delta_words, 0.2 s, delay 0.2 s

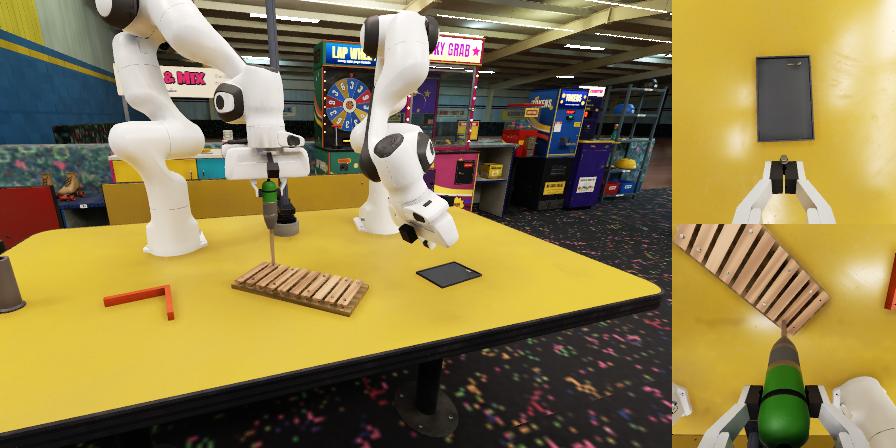R -164 174 811, 0 100 0, -95 0 -31, 36. L 234 294 778, 44 87 22, 45 0 -89, 2. Camera 401, 0 30 95, 100 -1 0

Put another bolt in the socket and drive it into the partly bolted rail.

R up 1 tipaway 0 close 36 L left 13 up 3 away 3 tipaway 6 ccw 27 tipright 7 close 2
